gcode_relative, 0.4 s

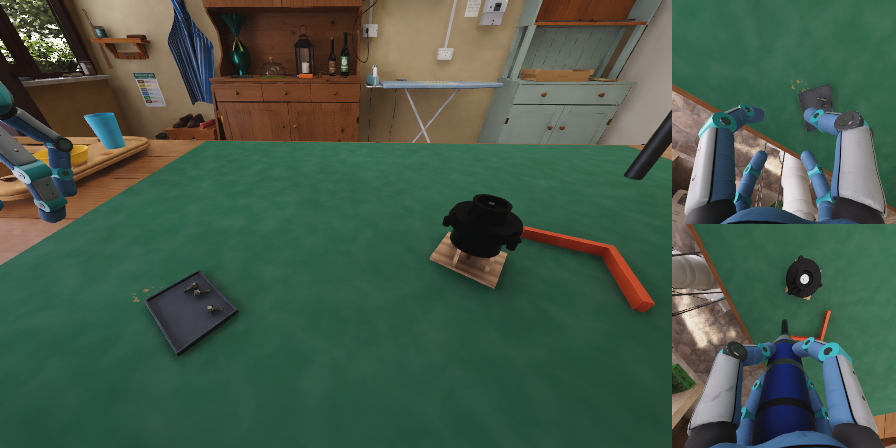R 364 -307 341, 0 0 -100, 36 -93 0, 28, tips 0 -21 122, 21 0 122, 0 21 123, -21 0 122. L 372 277 175, 0 0 -100, 96 -26 0, 61, tips 0 37 123, 37 0 123, 0 -37 123, -37 0 123. Base. Head -3 35. Camera 165 -5 288, 82 -5 -58, -6 -100 0

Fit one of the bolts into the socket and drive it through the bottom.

T1 G91 G1 X1.4 Y1.5 Z-0.1 A0.0 B0.0 C0.0 S13.3
T2 G91 G1 X-0.7 Y0.8 Z-0.5 A-0.1 B0.0 C0.4 S62.0
